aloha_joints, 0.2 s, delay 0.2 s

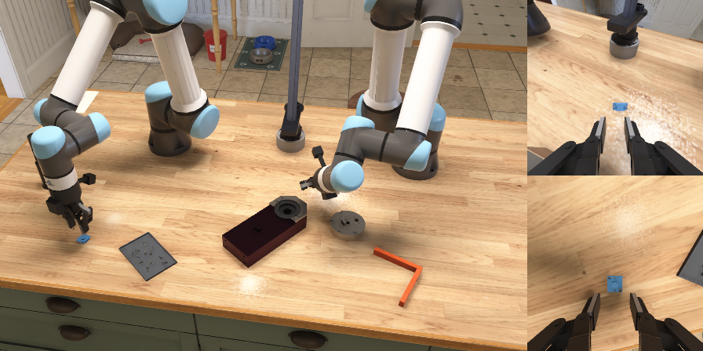R joints -28 13 121 134 90 -10, 545 -523 69, 0 0 -100, 31 95 0, 41. L joints 15 11 126 96 61 33, 271 103 70, -68 -31 -66, -46 89 6, 26. Camera 1408 142 1025, -76 -13 -64, -16 99 -1
[0.267, 0.194, 2.193, 1.671, 1.072, 0.583, 0.30, -0.486, 0.218, 2.110, 2.332, 1.569, -0.174, 0.48]

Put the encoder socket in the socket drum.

[0.210, 0.235, 2.258, 1.676, 1.025, 0.456, 0.30, -0.485, 0.219, 2.110, 2.331, 1.570, -0.174, 0.48]
